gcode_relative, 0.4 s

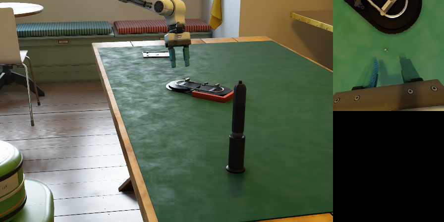R 773 39 57, 5 -36 -93, -99 -12 -1, 46. Base. Camera 335 -1912 578, 18 92 -34, 98 -19 0

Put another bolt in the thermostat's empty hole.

G91 G1 X3.3 Y-6.1 Z1.2 A4.5 B0.3 C-27.3 S34.2
